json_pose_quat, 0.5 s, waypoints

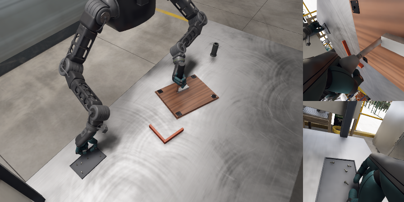R 392 -670 18, 24 -10 -97, -37 -93 0, 6, tips 17 31 106, 18 62 108, 6 43 74, -10 40 66. L 511 -69 120, 96 -9 -26, 17 93 32, 0, tips 37 -65 102, 19 -35 72, 5 -34 72, -9 -30 68. Base. Camera 936 -801 962, -45 47 -76, 72 69 0
{"right": {"position": [0.392, -0.670, 0.018], "rotation": [0.025, 0.973, -0.189, 0.128], "gripper": 0.006, "thumb": [0.017, 0.031, 0.106], "index": [0.018, 0.062, 0.108], "middle": [0.006, 0.043, 0.074], "ring": [-0.010, 0.040, 0.066]}, "left": {"position": [0.511, -0.069, 0.120], "rotation": [0.603, 0.168, 0.776, 0.073], "gripper": 0.000, "thumb": [0.037, -0.065, 0.102], "index": [0.019, -0.035, 0.072], "middle": [0.005, -0.034, 0.072], "ring": [-0.009, -0.030, 0.068]}, "base": [0.000, 0.000, 0.000]}

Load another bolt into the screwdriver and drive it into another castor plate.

{"right": {"position": [0.396, -0.679, 0.014], "rotation": [0.028, 0.970, -0.207, 0.127], "gripper": 0.000, "thumb": [0.018, 0.036, 0.105], "index": [0.018, 0.058, 0.106], "middle": [0.006, 0.043, 0.071], "ring": [-0.010, 0.040, 0.063]}, "left": {"position": [0.511, -0.070, 0.116], "rotation": [0.610, 0.164, 0.772, 0.074], "thumb": [0.034, -0.074, 0.097], "index": [0.021, -0.043, 0.055], "middle": [0.006, -0.044, 0.053], "ring": [-0.009, -0.042, 0.048]}}
